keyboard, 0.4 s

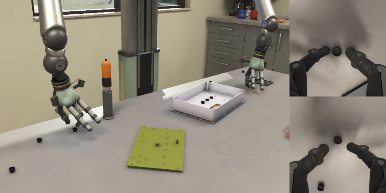R -261 469 982, 12 98 17, 87 -2 -49, 30, tips 0 -24 145, 23 103 129, 0 23 147, -23 100 131. L 556 493 1503, -21 98 -3, -7 1 100, 26, tips 0 22 145, 23 -101 130, 0 -21 147, -23 -102 129. Base. Camera 514, 0 35 94, 100 -1 0

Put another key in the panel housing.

R> x1 L> f2 x5 thumb 0 -3 0 index 0 1 1 middle 0 4 0
